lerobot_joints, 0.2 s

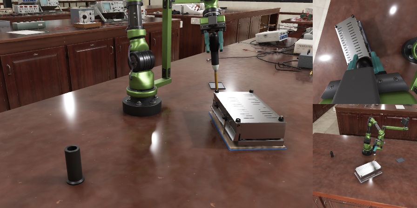R joints 11 -17 48 116 -43 86 78, 263 127 279, 34 -36 -87, -86 -50 -13, 39. Camera 789 -906 479, -58 74 -35, 79 62 0
{"j1.pos": 11.3, "j2.pos": -16.8, "j3.pos": 48.4, "j4.pos": 116.0, "j5.pos": -42.8, "j6.pos": 85.8, "j7.pos": 78.4, "grip.pos": 42}

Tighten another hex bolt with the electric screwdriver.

{"j1.pos": 11.3, "j2.pos": -16.9, "j3.pos": 48.2, "j4.pos": 115.8, "j5.pos": -42.8, "j6.pos": 85.9, "j7.pos": 78.1, "grip.pos": 31}
